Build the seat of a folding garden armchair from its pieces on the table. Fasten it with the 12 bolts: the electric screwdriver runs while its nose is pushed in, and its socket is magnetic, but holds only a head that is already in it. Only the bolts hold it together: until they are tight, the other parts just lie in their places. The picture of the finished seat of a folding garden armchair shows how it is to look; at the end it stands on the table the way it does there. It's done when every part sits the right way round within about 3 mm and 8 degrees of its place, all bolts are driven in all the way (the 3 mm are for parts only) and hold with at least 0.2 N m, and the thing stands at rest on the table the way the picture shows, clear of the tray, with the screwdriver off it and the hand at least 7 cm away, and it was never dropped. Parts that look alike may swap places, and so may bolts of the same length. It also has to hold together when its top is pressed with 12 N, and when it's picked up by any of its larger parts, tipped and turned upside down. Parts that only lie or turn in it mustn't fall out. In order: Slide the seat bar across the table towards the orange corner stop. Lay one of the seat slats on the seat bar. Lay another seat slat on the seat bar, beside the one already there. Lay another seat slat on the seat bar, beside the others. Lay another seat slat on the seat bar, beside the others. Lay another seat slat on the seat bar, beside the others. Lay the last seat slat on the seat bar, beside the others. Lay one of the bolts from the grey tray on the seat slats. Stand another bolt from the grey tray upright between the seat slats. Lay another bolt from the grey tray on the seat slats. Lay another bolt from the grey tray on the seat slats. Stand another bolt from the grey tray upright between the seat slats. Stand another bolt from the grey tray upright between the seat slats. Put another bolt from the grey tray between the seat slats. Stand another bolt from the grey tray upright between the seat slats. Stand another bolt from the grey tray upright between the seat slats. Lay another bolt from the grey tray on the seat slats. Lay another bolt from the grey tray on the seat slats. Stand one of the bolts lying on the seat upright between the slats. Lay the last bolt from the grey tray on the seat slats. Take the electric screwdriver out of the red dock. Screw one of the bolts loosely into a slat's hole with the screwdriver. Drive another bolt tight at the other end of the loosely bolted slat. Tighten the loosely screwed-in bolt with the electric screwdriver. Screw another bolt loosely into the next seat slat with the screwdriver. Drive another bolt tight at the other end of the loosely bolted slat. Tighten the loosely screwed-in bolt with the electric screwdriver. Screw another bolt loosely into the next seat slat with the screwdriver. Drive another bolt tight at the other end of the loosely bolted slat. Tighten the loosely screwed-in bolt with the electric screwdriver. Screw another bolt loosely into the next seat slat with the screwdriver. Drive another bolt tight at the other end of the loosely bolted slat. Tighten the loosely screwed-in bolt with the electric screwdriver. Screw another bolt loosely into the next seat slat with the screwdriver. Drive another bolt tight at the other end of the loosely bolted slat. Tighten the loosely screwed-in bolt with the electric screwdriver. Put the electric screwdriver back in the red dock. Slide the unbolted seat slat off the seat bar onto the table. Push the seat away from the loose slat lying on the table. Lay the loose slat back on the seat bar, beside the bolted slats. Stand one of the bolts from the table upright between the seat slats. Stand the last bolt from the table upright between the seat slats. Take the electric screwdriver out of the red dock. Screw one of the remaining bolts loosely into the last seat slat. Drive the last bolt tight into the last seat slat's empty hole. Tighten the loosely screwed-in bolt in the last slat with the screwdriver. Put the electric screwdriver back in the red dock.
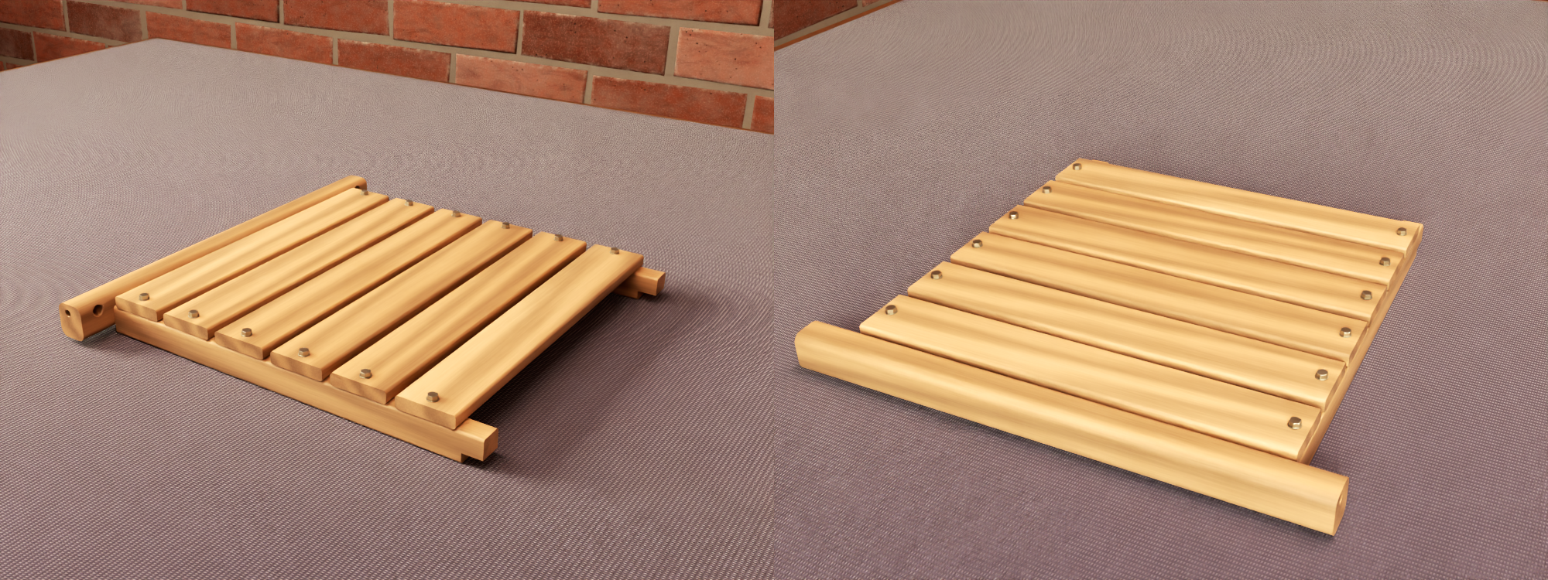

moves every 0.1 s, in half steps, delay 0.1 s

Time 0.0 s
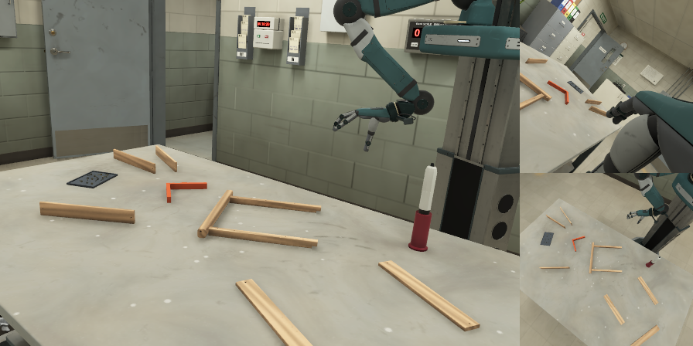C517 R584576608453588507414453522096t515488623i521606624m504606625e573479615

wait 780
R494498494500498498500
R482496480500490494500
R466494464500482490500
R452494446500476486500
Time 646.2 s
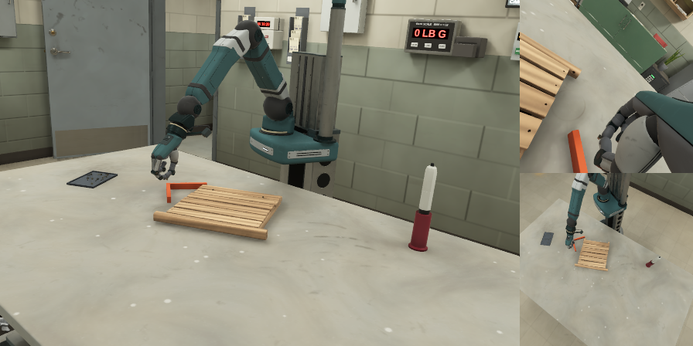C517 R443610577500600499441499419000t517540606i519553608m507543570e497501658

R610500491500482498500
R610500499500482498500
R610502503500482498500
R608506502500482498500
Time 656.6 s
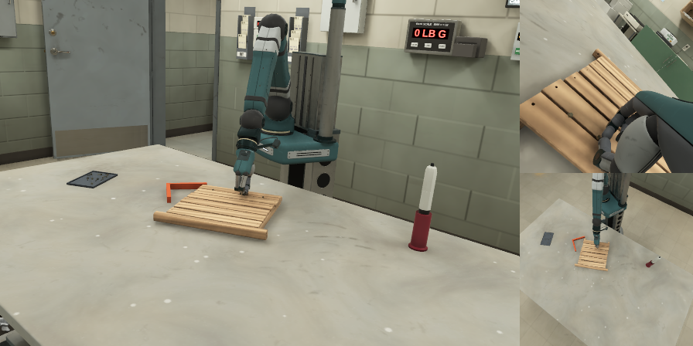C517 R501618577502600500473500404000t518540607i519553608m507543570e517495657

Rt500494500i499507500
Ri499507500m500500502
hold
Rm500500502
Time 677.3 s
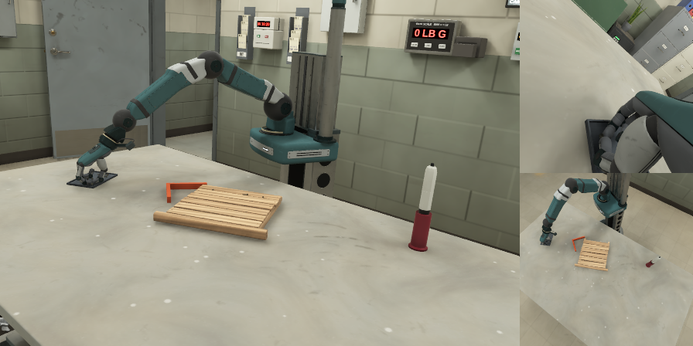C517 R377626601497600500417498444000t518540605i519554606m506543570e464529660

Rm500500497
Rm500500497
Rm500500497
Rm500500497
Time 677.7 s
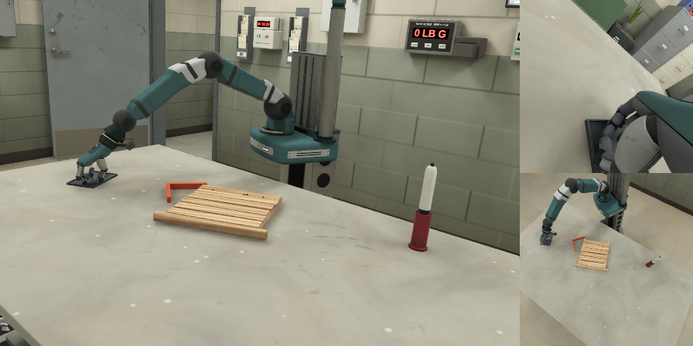C517 R377626601497600500417498444000t518540605i520554606m507543566e464529660

R502504502
R502500502m500501498
R502496500t501503499
R500492498t501502500m500501499
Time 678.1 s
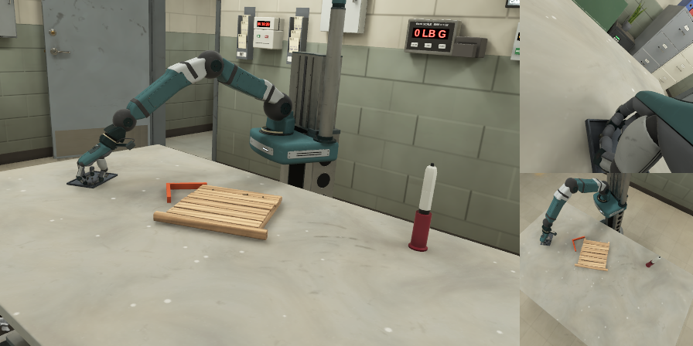C517 R377625601498600501417498444000t518541605i520553607m507544564e464529660

R498484498m500501500
R498478500t501503499i500497499
R500480502
R500490502i500496498
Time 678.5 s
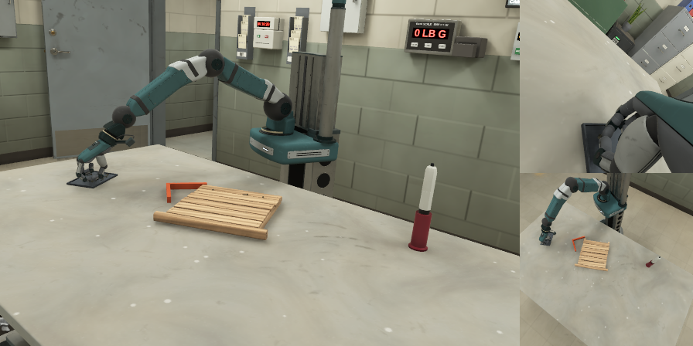C517 R377622600498600501417498444000t518541606i519553607m507545563e465527661

Rt500504498
hold
Rm500500499
Rt501504498
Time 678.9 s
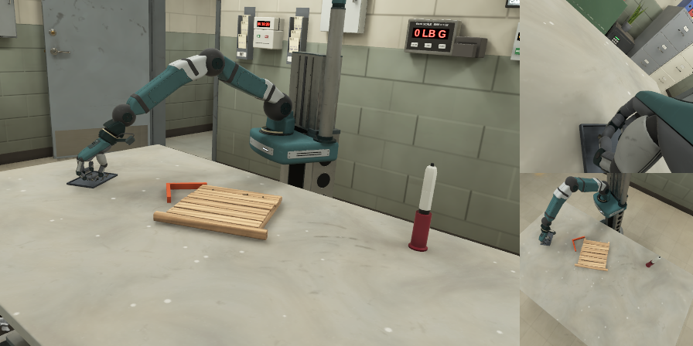C517 R377621601498600501417499444000t518541606i519553607m507545563e465527661

hold
hold
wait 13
R500498500t501503498
R502484500t500502499i500497499
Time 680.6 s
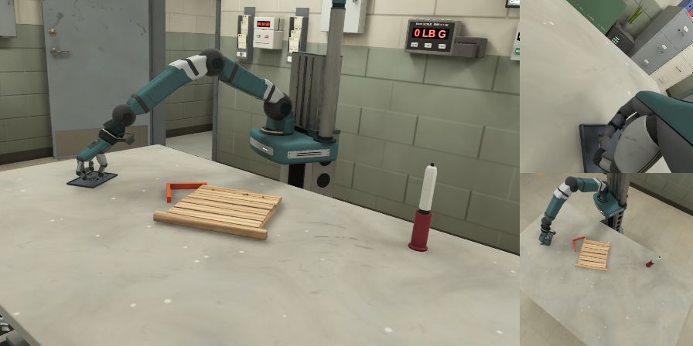C517 R377622601498600501417499444000t518541606i519553607m507545562e465527661

R506464498i500498499m500500501
R530454488500494500500t500501499m500500502
R560456474502490500500i500499499m500499503
R584468464502484500500t500501500m500499504
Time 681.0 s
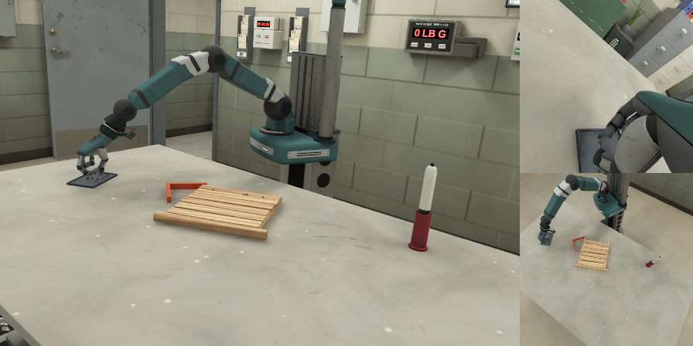C517 R379616600498600501418498443000t518540606i519553608m507545563e468523661

R592482458502482500500
R592490456502482500500i500499500m500500503
R588492456502480500500
R590492456504480502500m500500502
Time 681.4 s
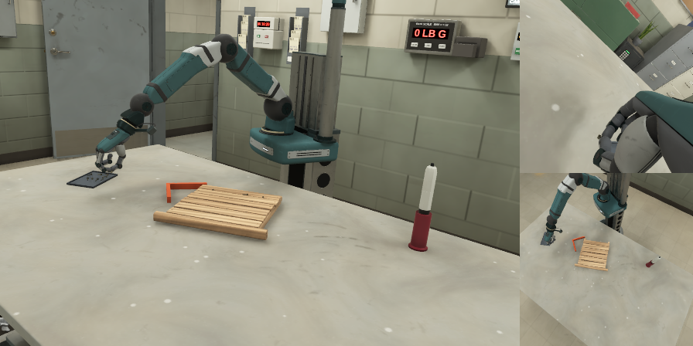C517 R399611591496600502426499433000t518540606i519553608m507544567e479512660

R594494458502480502500
R598496462502480500500
R600496466502480500500m500500501
R600498466502480500500
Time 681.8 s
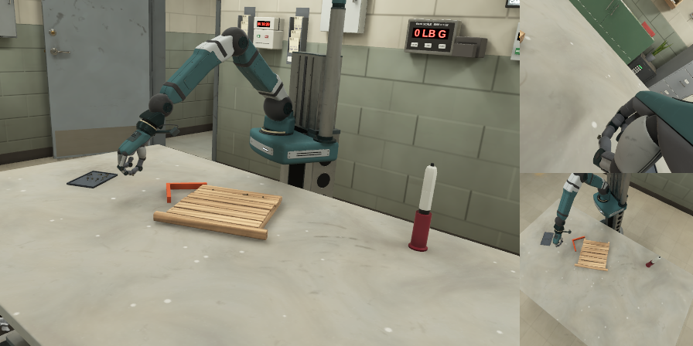C517 R416610584495600503435499424000t518540606i519553608m507544569e486507658

R600500468502478500500
R604502476504478502500
R608502484502478502500
R608502488502478502500
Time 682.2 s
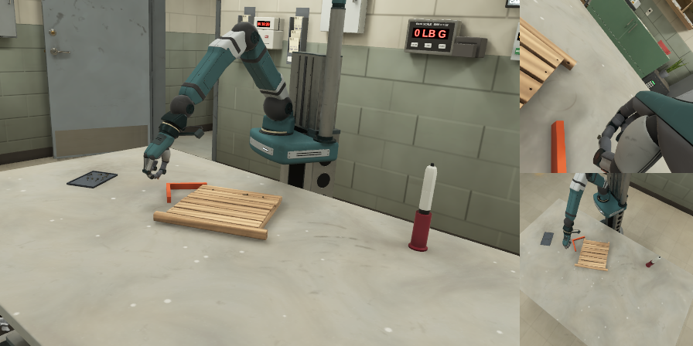C517 R436610578493600504448500415000t518540606i519553608m507544569e494503658

R606504486502478500500
R604506484502478500500
R600506484502478502500
R584516488502482500500
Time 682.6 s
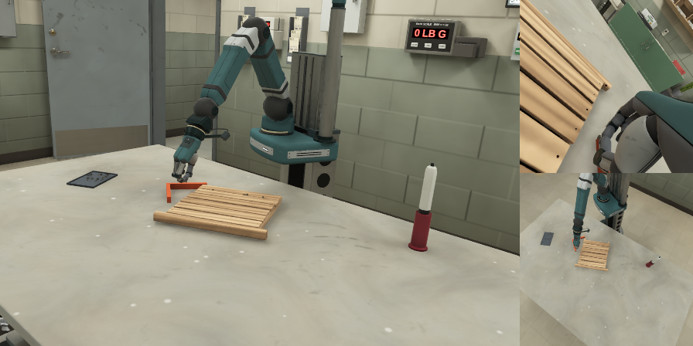C517 R457611576490599504462500408000t518540606i519553608m507544569e503498658

R562526492502488500500
R536530496500492500500
R516522498
R506514498
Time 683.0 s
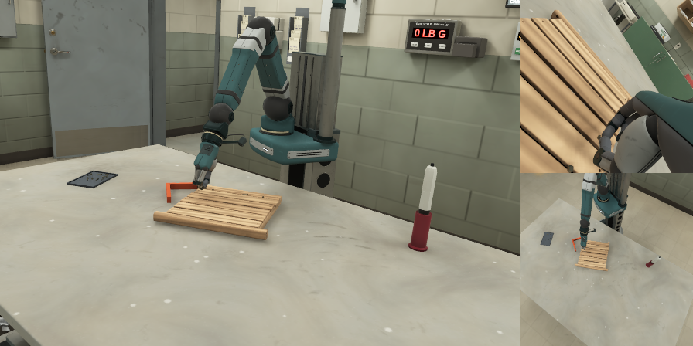C517 R470616575489599504472500404000t518540606i519553608m507544569e507499656

R504510500
R502506500
R500506500
hold
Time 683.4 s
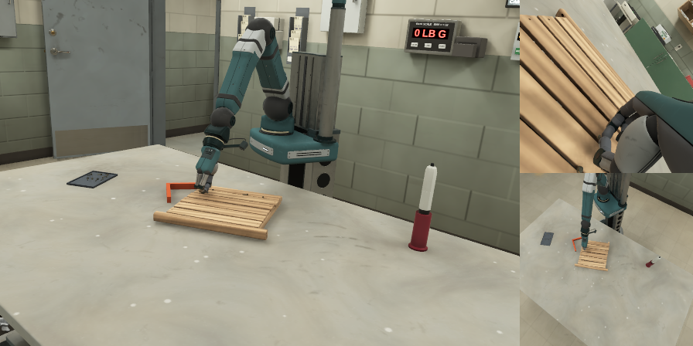C517 R471617575489599503472500404000t518540606i519553608m507544569e506499655

R500502500
hold
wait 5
Rt500499500i500501500
Rt500497500i500503500
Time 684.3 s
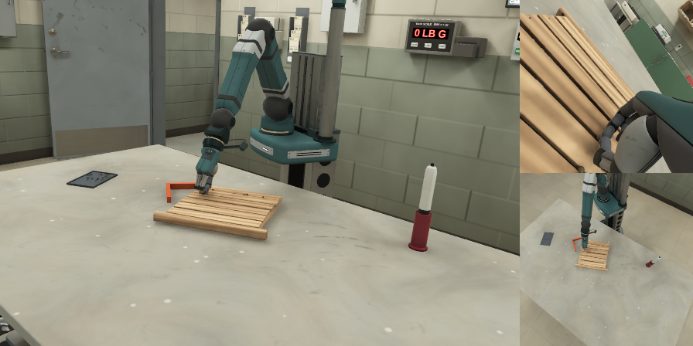C517 R471618574489599503472500404000t518540606i519553608m507544569e506500654

Rt500495500i499505500
Rt500494500i499506500m500500502
Ri499505500m500500503
Rm500500503
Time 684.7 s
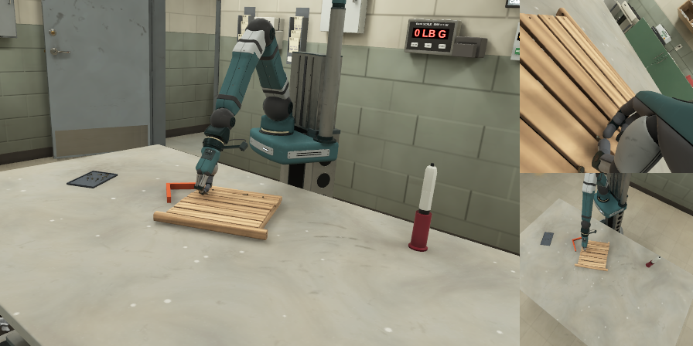C517 R471618574489599503472500404001t518535606i518559608m507544570e506500654

Rm500500503
hold
hold
R504484500
R510462502500500498500
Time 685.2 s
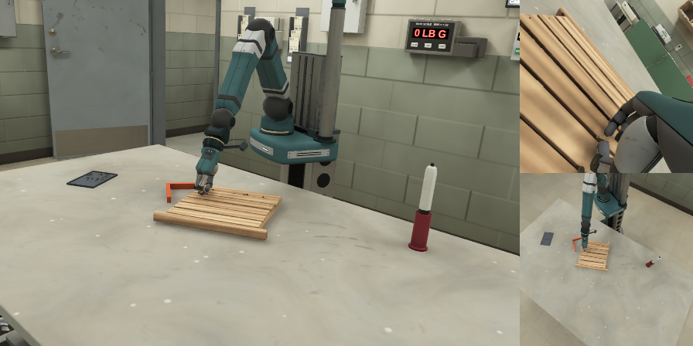C517 R471618574489599503472500404004t518534606i518561608m507544574e506500654

R536460504498502494500
R570478504496502490500
R590496506496502486500
R590502512496502486500
